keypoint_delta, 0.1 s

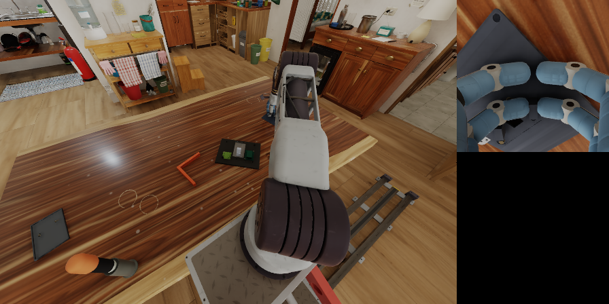R 279 607 833, 0 100 0, -1 0 100, 4, tips 18 -9 131, 18 11 130, -18 11 131, -18 -11 131. Base. Head -34 50. Camera 1376, 0 77 64, 100 0 0

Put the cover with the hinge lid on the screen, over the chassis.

R500500500500500505500500496t500503500i500495500m500497500r500499500
